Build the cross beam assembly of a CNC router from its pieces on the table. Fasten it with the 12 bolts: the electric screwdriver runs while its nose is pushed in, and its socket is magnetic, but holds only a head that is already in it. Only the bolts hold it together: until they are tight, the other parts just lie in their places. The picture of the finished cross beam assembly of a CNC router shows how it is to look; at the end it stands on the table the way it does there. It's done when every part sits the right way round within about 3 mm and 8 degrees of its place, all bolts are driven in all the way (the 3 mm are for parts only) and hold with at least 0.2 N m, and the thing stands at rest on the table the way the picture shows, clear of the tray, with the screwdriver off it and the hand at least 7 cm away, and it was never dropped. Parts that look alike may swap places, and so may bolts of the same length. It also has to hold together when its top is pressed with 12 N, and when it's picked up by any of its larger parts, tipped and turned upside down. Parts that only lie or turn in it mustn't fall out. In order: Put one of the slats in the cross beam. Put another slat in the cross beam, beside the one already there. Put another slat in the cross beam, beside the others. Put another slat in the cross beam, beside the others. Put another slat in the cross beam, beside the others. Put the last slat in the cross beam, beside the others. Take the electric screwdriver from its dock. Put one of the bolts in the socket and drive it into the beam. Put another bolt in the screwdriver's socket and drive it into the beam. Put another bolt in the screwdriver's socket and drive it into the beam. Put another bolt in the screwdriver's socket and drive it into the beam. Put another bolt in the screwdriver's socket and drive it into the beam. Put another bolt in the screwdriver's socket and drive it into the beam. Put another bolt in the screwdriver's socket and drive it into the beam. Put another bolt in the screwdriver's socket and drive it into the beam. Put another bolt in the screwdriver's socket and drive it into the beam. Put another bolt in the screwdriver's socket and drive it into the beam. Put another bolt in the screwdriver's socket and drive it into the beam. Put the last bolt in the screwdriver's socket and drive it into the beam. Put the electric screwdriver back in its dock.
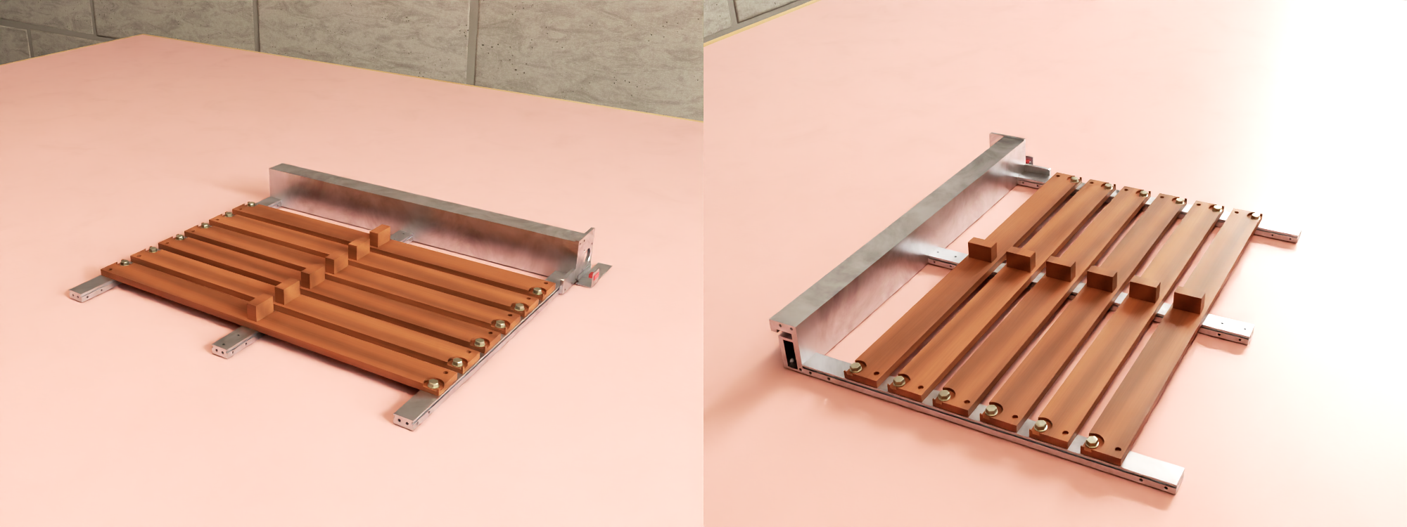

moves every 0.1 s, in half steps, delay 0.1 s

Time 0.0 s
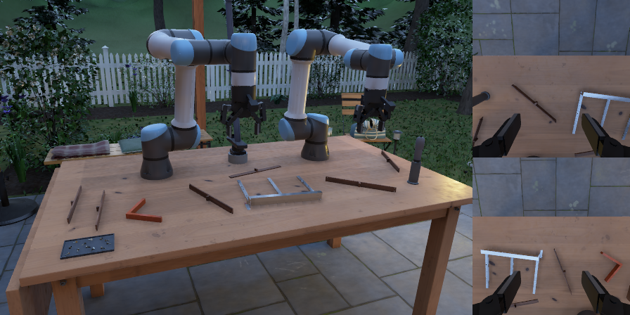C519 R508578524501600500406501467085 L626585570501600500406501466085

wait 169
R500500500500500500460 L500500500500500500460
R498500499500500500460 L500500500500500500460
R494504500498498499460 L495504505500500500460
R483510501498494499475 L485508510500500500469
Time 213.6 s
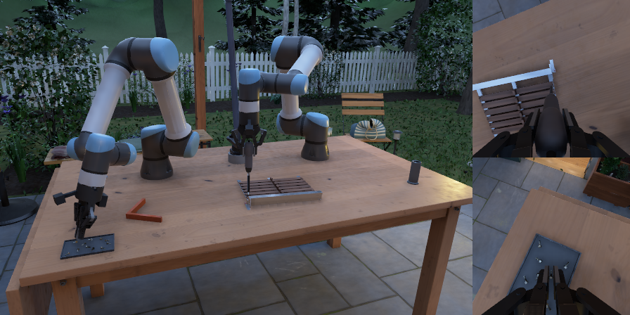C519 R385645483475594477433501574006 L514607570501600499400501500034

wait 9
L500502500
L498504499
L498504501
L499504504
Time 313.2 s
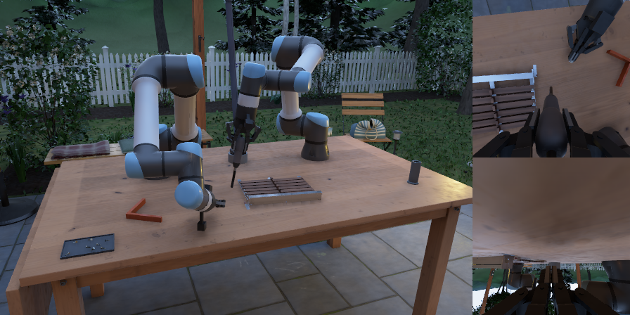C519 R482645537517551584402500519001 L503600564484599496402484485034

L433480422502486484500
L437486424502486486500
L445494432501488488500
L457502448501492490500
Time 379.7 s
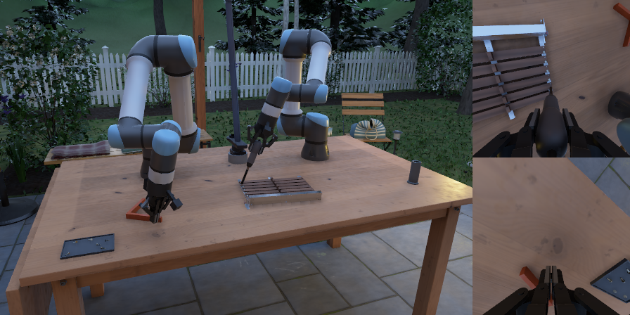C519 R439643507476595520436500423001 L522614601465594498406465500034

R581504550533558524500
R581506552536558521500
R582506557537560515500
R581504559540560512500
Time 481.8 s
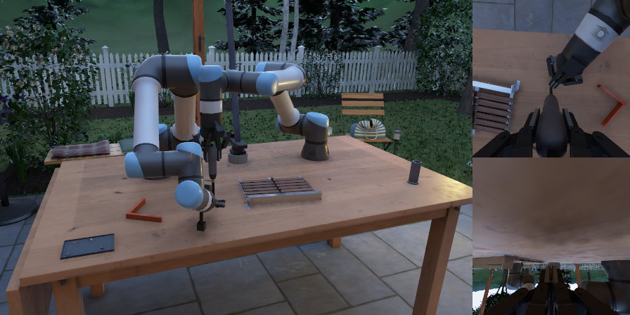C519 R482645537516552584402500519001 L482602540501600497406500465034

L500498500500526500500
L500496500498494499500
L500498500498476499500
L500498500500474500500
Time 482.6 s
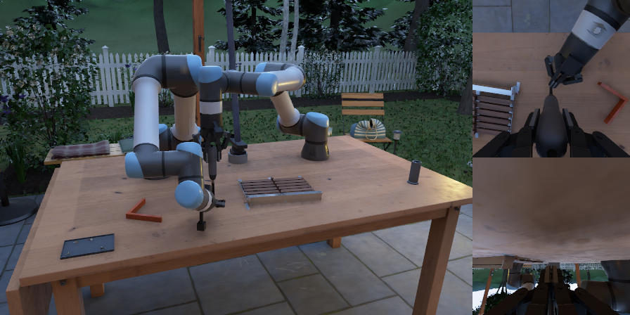C519 R481645537516551584402500519001 L482603540501600497406500467034

hold
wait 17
R500500500500500500514
R500500500500500500505
hold
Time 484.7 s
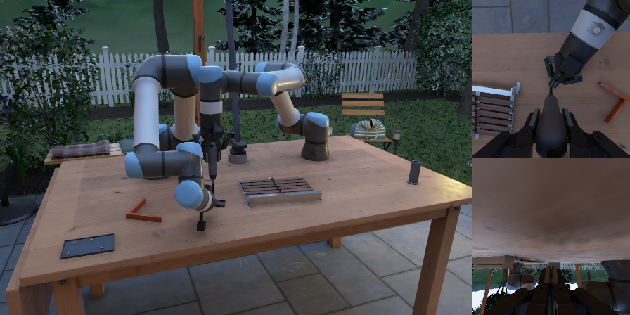C519 R482645537516552584402500519004 L482603540501600497405500467034

L500498500
hold
hold
hold
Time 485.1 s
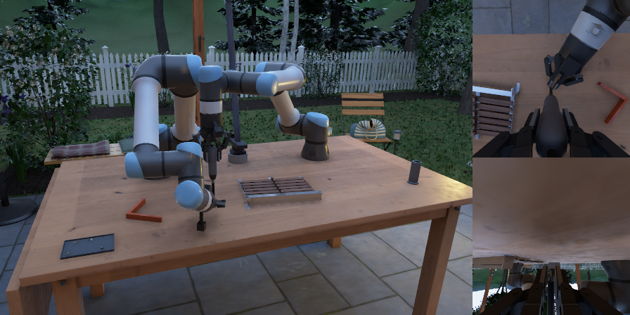C519 R481645537516551584402500519010 L482602540501600497405500467034

hold
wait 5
L500492500
L502486501
R497500495 L509480505502502501500
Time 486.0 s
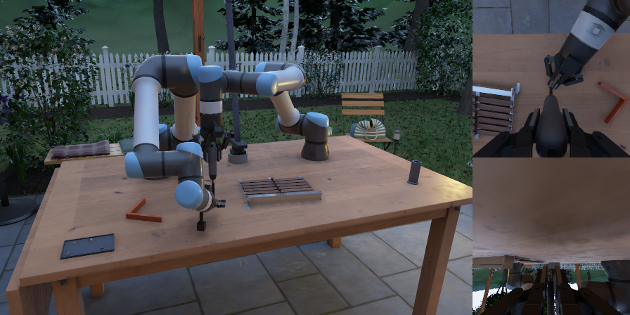C519 R481645537516551584402500519011 L482602540501600497405500467034

R495500488 L522476510
R486500477496504501500 L540478520500504500500
R474498468491508502500 L560482530500506500500
R455498460484514504500 L577490537500506500500
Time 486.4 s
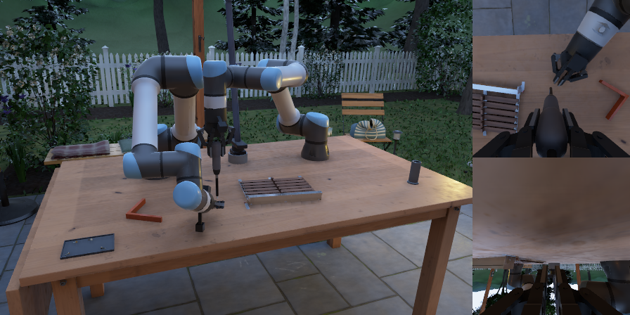C519 R480645534517553583402500520011 L487598542501600497405500469034

R434498454477520508500 L590496542500508500500
R416498453472526511500 L597500547500510500500
R403496453469532514500 L598502549501510498500
R398494456466534517500 L600502550501508498500
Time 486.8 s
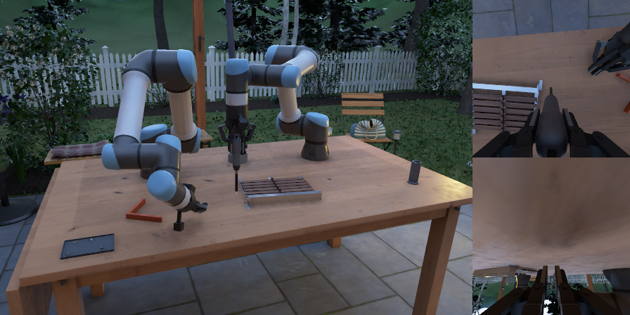C519 R466645525525565571406499534011 L505597551500600497403499475034

R396492458465534521500 L604502551501508498500
R401494461468534524500 L601504548501510498500
R401496461469534527503 L601506548501510498500
R403496460471534529500 L600506550502510499500
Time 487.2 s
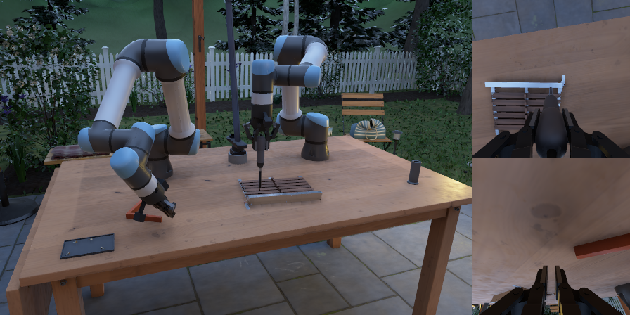C519 R444643515530583547418497557011 L528599562500600496402500482034

R402494457472534532496 L598504551502510499500
R400494457474534532500 L598502551501508498500
R399496461476534533500 L596498548501508498500
R399498461479534536500 L599498547501510498500
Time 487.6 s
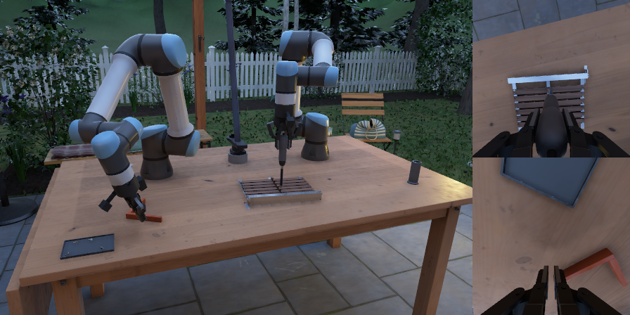C519 R423642506520595523436495577009 L549600573500600497401500489034

R401498459481536538500 L599502545501510498500
R402496457483536539500 L592508543501508498500
R404496456487536538500 L581514538501508498500
R408500457491534539500 L565518529
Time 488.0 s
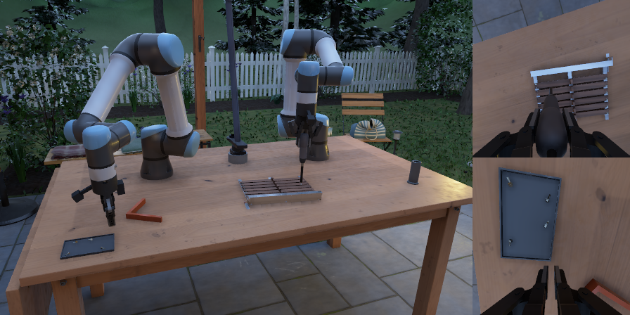C519 R401642498498600507461493592009 L570601583500600497400500496034

R412504458493534540500 L546520521502504499500
R425506464494528534500 L525518513
R442508471497522526500 L510514507
R464510479497514518500 L503508503
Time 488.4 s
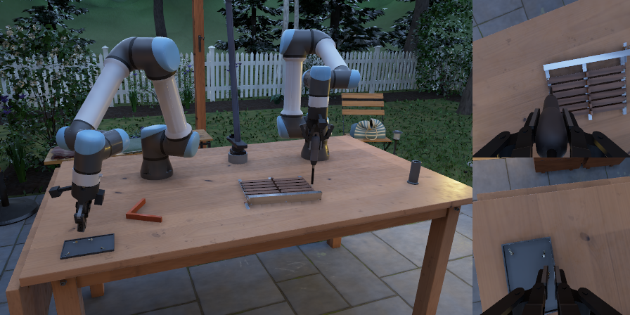C519 R382642489474596506487490599009 L581606588500600497400500500034

R481514488499508512500 L500504500
R491510493500504506500
R499506498
hold
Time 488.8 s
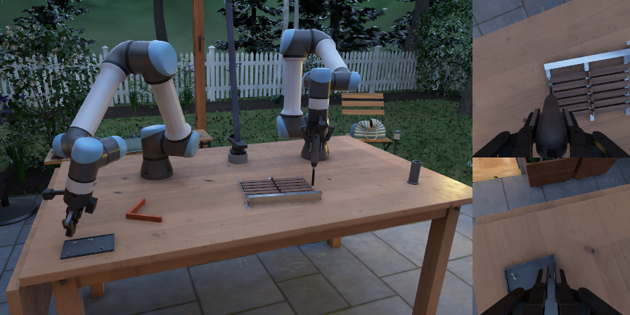C519 R377644486467594508495490599009 L581607589500600498400500500034

hold
hold
hold
hold
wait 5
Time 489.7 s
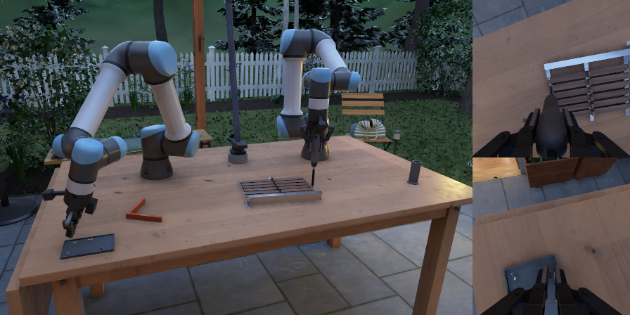C519 R377645486466594507495490599009 L581607589500600498400500500034

hold
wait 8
L500502500
L501506498
L501506498
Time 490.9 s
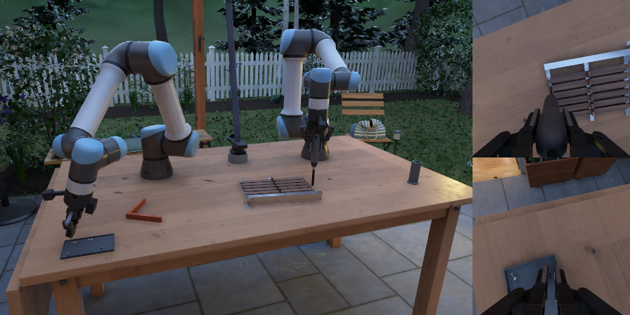C519 R377645486466594507495490599009 L581608589500600498400500500034

L502506499
hold
L500502500
hold
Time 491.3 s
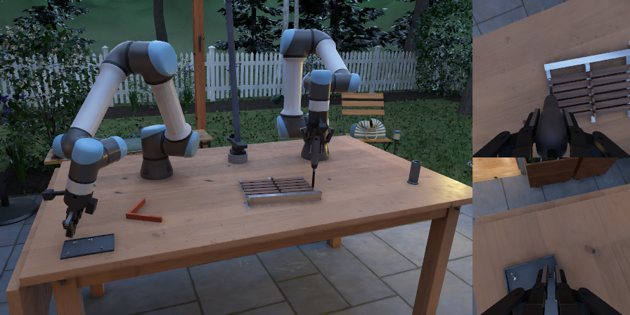C519 R377645486466594507495490599009 L581609588500600498400500500034

L500502500
hold
L500502500
hold
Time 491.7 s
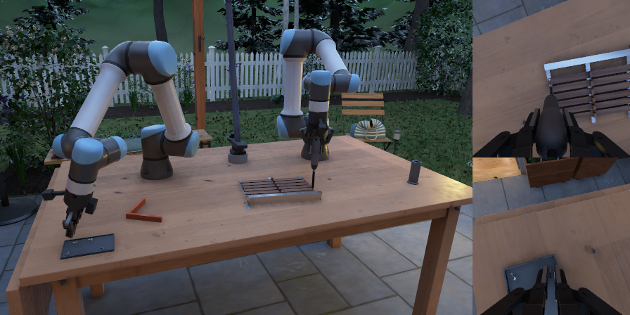C519 R377645486466594507495490599009 L581610588500600498400500500034

L502500501
L502500501
L502502501
L500502500
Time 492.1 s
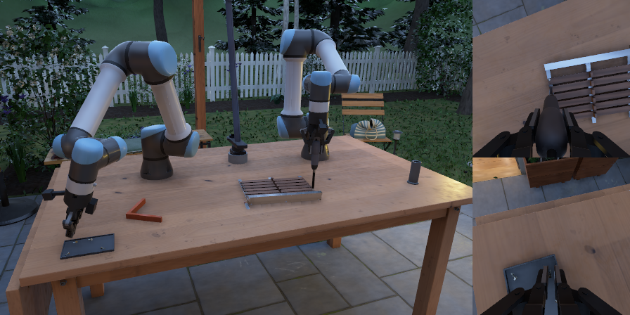C519 R377645486466594507495490599009 L581610588500600498400500500034

L500502500
L500502500
L500502500
L500498500
hold
